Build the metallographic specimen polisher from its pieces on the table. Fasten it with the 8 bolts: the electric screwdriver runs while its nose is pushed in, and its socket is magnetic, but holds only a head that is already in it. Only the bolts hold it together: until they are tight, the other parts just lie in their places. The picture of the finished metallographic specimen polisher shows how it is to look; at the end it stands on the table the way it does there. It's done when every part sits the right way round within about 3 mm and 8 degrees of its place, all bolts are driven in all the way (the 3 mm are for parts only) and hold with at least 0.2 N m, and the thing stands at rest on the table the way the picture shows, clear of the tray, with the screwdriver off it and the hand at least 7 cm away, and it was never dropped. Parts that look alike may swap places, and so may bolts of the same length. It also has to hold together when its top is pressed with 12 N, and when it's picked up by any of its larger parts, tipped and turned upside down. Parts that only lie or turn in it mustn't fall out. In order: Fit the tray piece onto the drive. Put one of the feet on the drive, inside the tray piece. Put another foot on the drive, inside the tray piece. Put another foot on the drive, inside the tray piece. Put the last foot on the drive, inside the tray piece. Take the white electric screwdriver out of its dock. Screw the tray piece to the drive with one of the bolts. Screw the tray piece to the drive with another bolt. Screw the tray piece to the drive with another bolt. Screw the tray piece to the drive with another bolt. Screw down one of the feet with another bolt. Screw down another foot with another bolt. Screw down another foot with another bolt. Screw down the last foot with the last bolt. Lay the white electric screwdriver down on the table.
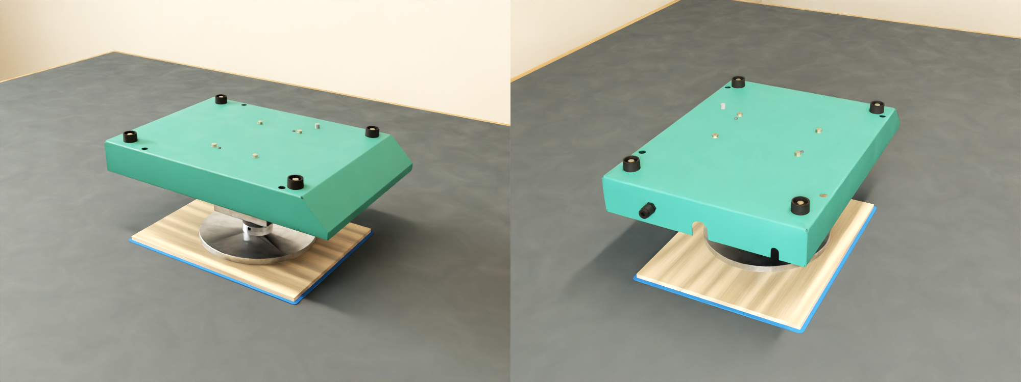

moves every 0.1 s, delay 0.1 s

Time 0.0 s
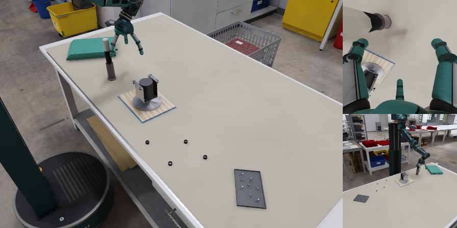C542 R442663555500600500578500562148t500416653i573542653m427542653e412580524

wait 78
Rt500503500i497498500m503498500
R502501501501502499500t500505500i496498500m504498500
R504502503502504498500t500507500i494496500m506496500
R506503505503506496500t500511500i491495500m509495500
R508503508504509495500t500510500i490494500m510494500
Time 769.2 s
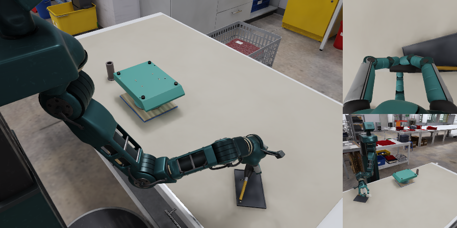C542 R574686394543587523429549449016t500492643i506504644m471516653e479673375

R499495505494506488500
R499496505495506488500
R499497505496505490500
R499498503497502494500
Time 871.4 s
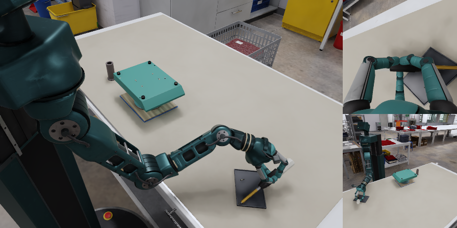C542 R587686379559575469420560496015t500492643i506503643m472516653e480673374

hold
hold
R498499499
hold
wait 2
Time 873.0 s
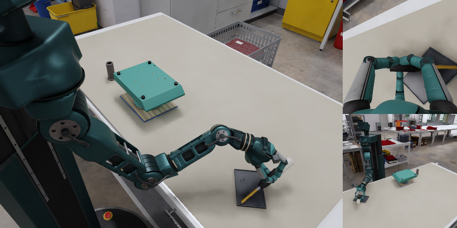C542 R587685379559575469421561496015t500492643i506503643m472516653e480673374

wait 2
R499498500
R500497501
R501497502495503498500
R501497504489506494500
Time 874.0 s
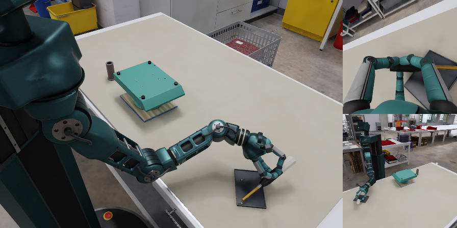C542 R588684381562559448428568491015t500492643i506503643m472516653e481671379

R501497504485507491500
R501497504486507492500
R501497504490504495500
R500497501496502498500
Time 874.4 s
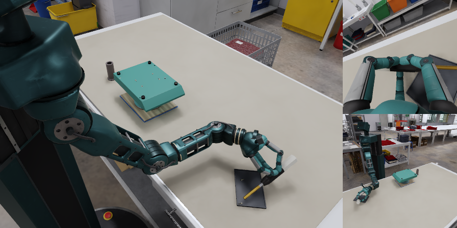C542 R589682382562539432435574483015t500492643i506503643m472516653e484668384

hold
hold
R500499500
hold
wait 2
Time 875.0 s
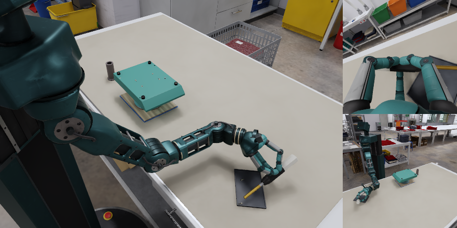C542 R589682382562537431435574482015t500492643i506503643m472516653e485666385

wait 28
R500500499502500500500
R501500497504500501500
R502499493508499503500
R504499490513499505500
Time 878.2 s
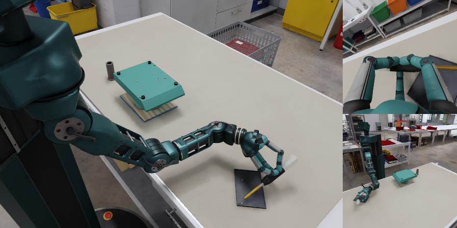C542 R589682382562539432435574484015t500492643i506503643m472516653e485667385

R504499489516498506500
R504500490518498507500
R504500489518498507500
R504499489518498507500
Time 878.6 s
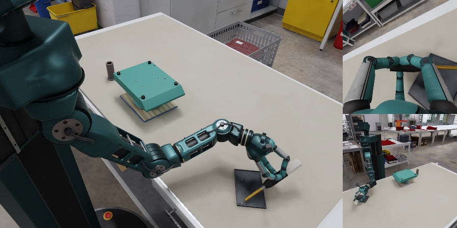C542 R591683378559559445429570499015t500492643i506503643m472516653e485668381

R504499489518498507500
R505499489518498506500
R505500489518498506500
R504500489518498507500
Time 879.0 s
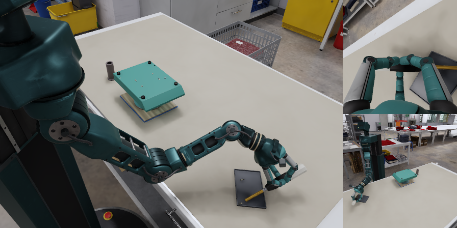C542 R593684373553577465422560515015t500492643i506503643m472516653e488668375

R504500488518498507500
R504500488517498506500
R503499491514498505500
R502498495510498503500
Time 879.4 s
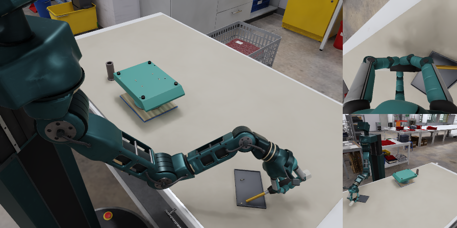C542 R594685369545588489415547526015t500492643i506503643m472516653e493665369

R501498497505499502500m538478477
R499499499502500501500
hold
R499499500
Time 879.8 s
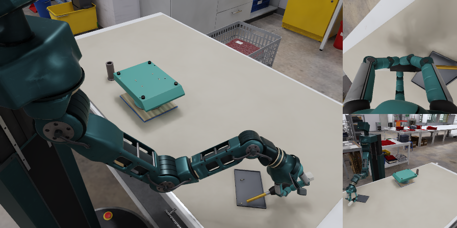C542 R595685368542591498413541529015t500492643i506503643m472516653e495664366

Ri489493492
Rm537478477
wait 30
R497499499
R495500499
R494501499
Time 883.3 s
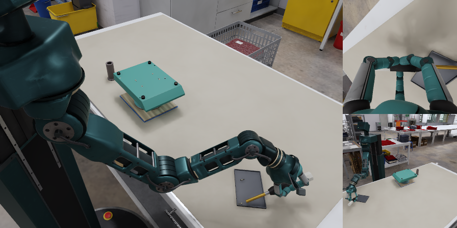C542 R594685367542591498413541529015t500492643i506503643m472516653e494664366

R495502500
R497503500
R499504500
R498502500
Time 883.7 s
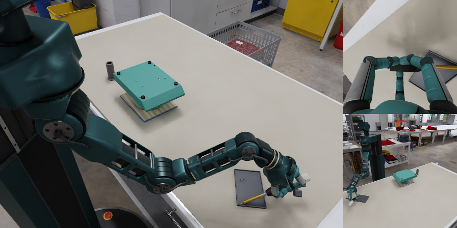C542 R593686367542591498414541529015t500492643i506503643m472516653e492666366

R497501500
hold
R498499500t500504498
R498498500
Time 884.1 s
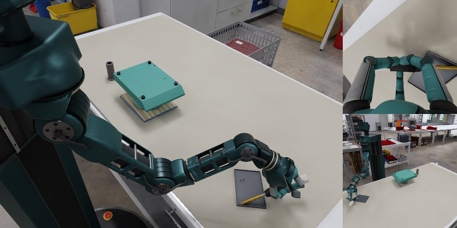C542 R592687367542591498413541529015t500492643i506503643m472516653e492667366

R498498500
R498498500
R498498500
R498498500
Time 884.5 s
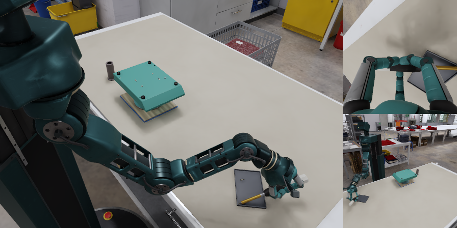C542 R591687367542591498413541529015t500492644i506503643m472516653e491667366

R499498500
hold
hold
hold
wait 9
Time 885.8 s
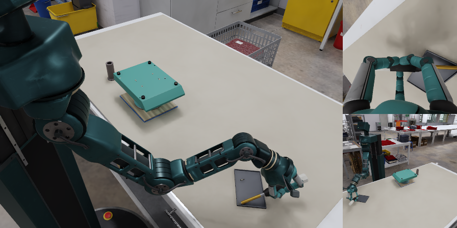C542 R591687367542591498413541529015t500492644i506503643m472516653e491667366

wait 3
R500498500
R502497500
R505495501
R510492503
R510493503
hold
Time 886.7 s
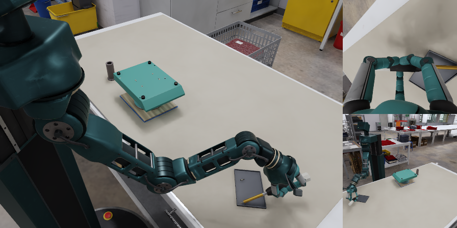C542 R593685368542591498413541529015t500492644i506503643m472516653e493665366

R500498500
hold
hold
hold
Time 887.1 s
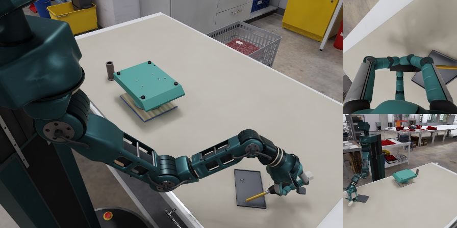C542 R595684368542591498413541529015t500492644i506503643m472516653e495664366

hold
hold
hold
hold
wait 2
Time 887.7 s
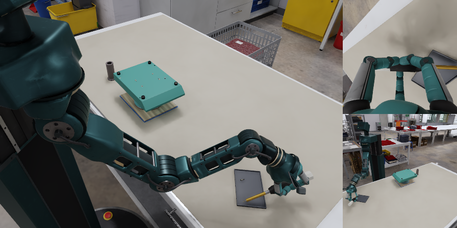C542 R595684368542591498413541529015t500492644i506503643m472516653e495664366

hold
hold
hold
hold
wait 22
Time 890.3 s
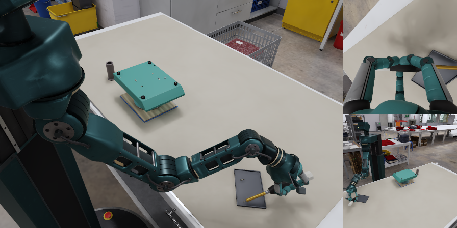C542 R595684368542591498413541529015t500492644i506503643m472516653e495664366

hold
hold
hold
hold
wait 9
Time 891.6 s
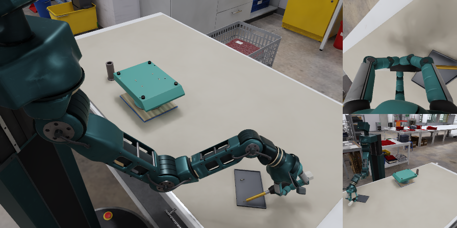C542 R595684368542591498413541529015t500492644i506503643m472516653e495664366

hold
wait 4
R500496500
R500493501
R500489504
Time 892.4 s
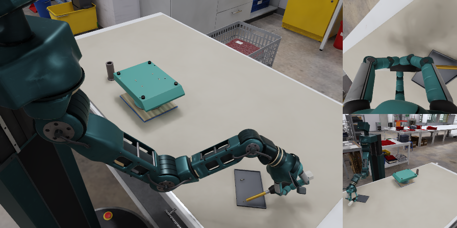C542 R595684368542591498413541529015t500492644i506503643m472516653e495664366

R499487508501500499500
R497485515502499497500
R494484523502498496500
R490485532503498495500
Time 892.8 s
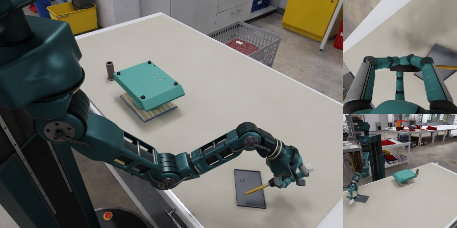C542 R594678373545589500414543529015t500492644i506503644m472516653e495663368

R487487538504498494500
R484490543504497493500
R482491545504497492500
R481492546505497492500
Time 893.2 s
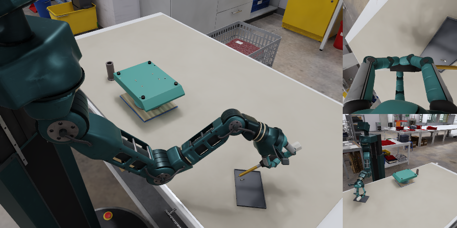C542 R589673391553584506418550528015t500492644i506503644m472516653e490666374

R482491546505496493500
R481490546505496493500
R480489545505496493500
R479488545505496493500
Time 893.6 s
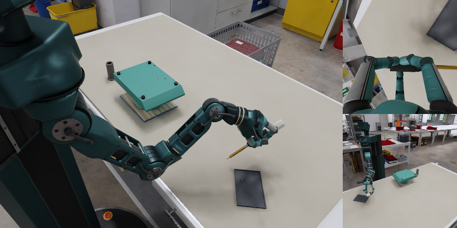C542 R580669411562577515422557528015t500492644i506503644m472516653e483670380

R480488544505495492500
R479489544506495492500
R479489543506495493500
R478486543505494493500
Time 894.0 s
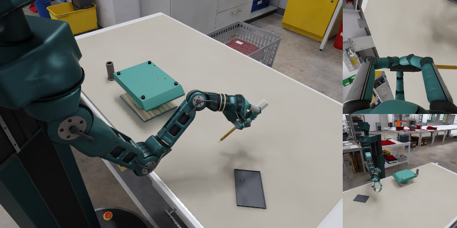C542 R572664431569568525428563527015t500492644i506503644m472516653e476672386

R477486542505494493500
R476486540506494493500
R475486540506494493500
R474486539506494493500
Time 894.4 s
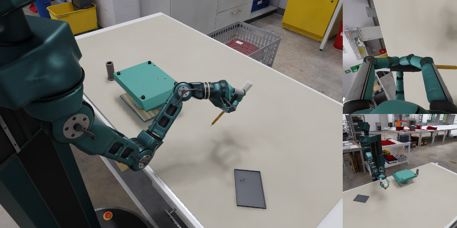C542 R562658449573558537432569526015t500492644i506503643m472516653e470672391

R474486539505494492500
R473487540505493493500
R472486540506492493500
R471486538506493493500
